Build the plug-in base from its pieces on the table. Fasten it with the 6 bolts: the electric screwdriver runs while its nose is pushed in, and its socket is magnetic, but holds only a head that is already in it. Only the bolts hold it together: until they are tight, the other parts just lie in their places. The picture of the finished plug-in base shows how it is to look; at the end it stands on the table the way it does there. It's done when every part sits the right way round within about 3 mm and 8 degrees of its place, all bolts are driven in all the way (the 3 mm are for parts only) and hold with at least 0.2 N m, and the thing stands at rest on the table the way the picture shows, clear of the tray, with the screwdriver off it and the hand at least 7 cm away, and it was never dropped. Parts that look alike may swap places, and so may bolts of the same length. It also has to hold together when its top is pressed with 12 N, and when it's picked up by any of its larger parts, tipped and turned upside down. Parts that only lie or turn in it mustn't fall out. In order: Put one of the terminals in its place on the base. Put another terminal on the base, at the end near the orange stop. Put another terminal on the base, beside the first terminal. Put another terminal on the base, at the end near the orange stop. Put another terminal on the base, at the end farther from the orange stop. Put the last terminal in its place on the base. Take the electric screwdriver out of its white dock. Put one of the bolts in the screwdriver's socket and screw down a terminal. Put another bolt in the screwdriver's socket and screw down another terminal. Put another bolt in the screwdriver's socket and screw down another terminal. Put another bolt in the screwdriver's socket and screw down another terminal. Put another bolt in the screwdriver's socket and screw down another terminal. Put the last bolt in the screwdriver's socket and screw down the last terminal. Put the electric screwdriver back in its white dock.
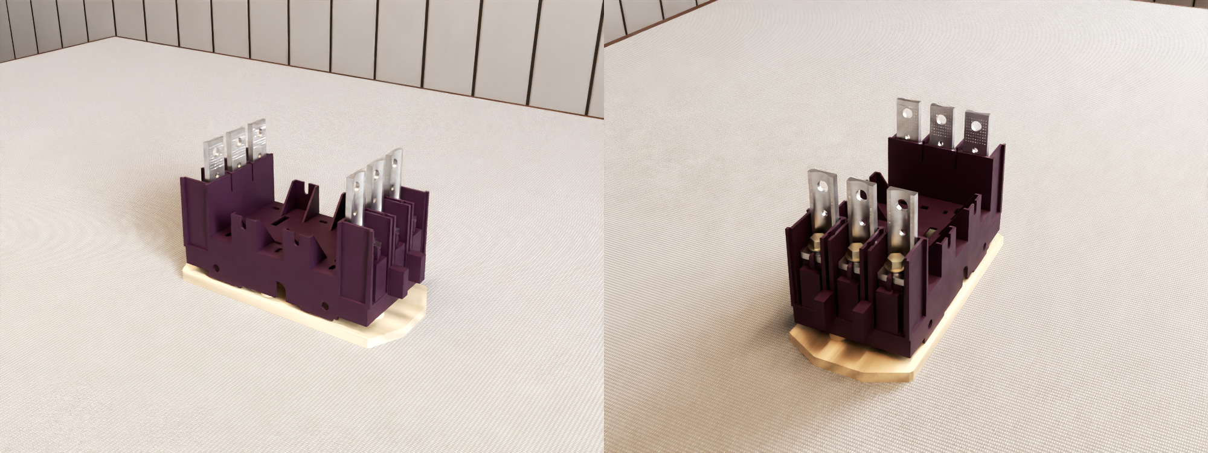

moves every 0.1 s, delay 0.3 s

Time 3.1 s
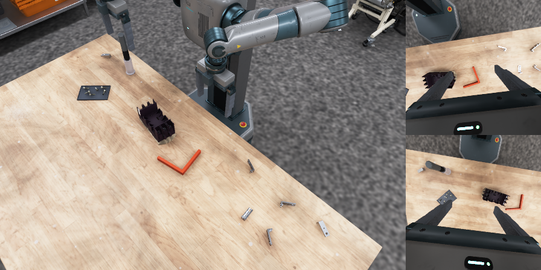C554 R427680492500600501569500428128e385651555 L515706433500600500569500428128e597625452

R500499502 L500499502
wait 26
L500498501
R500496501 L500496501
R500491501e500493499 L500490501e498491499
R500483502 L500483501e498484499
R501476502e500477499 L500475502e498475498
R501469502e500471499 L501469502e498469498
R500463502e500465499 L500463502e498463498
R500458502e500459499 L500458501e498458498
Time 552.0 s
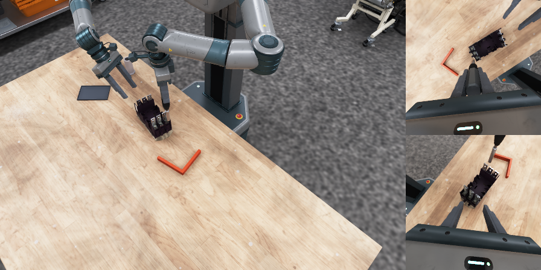C554 R425737482546586479458500409060e374675577 L469711448501600500476500597029e553650436

R444492556505500508500 L466489559499496500500
R445492556504500508500 L462499564500495500500
R446492556504500508500 L462503566500495500500
R446492556504500508500 L463504567501495500500
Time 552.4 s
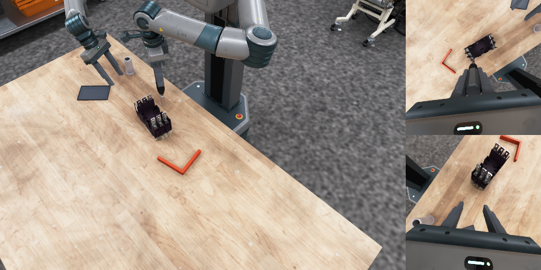C554 R407735499538591483459500409060e365669592 L464698457502600500474501596029e546643436

R445491556504500508500 L464504567500496500500e436500513
R445489556504500508500 L463504566500496501500
R445489557504500508500 L463504565500495501500
R447490557505500508500 L463505566500495501500
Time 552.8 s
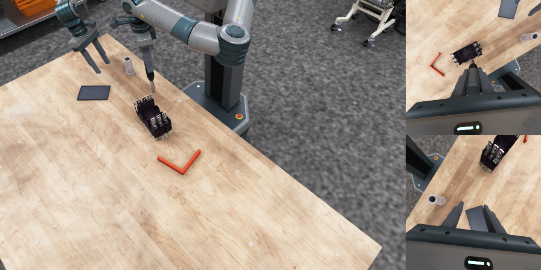C554 R390732516530594486459500409060e359664608 L452699477502600500468501595029e527643438

R447491556505500508500 L463505566501495500500e434501529
R447491555505499509500e498485540 L463505567501495500500
R447491555504500509500 L464505567501495500500
R447489555504500509500 L465504567500496501500
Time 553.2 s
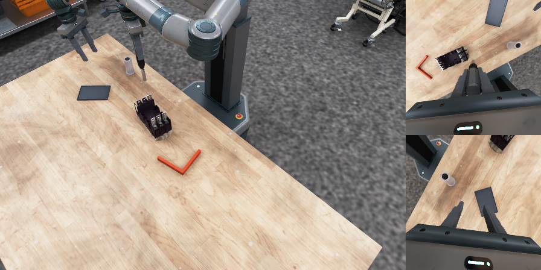C554 R373730534522597490459500409060e357659624 L440701498502600500464501593029e507643444

R448490556504500508500 L466504566500496501500
R447490556504500508500 L467504564500496501500
R449490552504500508500 L466503563500495501500
R451490548504500508500e504490528 L466503562500495501500
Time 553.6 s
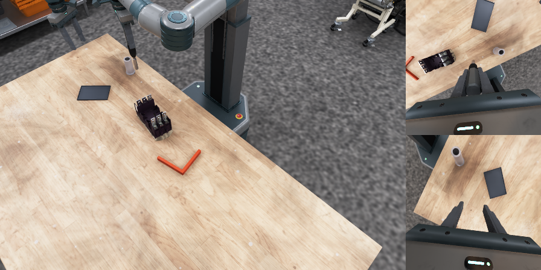C554 R356727551513599494459500409060e356654638 L428703518503600500459501591029e486642454

R458492541504500507500 L469503558500496501500
R465493534503500506500 L473504551500496501500
R476494525 L481508538
R484495518502500503500 L488514525
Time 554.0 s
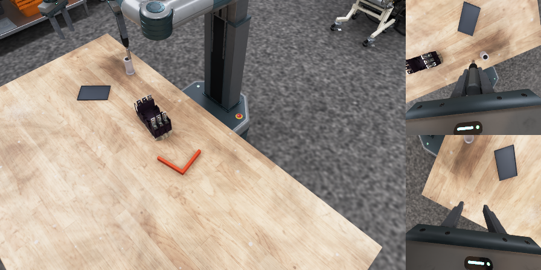C554 R339724567505600498459500409060e358651649 L417705538503600500454501589029e469643469

R492496510 L494516514
L498515506
L500509502
hold
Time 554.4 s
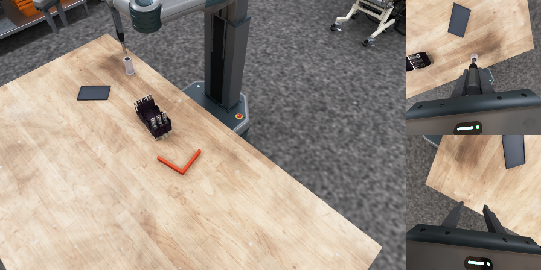C554 R331723575501600500459500409060e359650655 L410708550502600500452501588029e459645481

hold
hold
hold
hold
